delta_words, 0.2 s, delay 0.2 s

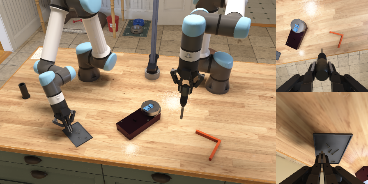R -362 974 903, 27 91 -30, 75 0 66, 2. L 187 660 824, 0 100 0, 94 0 -34, 30. Camera 1025, -1 64 77, 100 1 0

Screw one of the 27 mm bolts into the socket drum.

R right 31 up 16 away 14 tipaway 10 cw 11 tipright 10 close 2 L left 34 down 7 away 27 cw 8 close 30
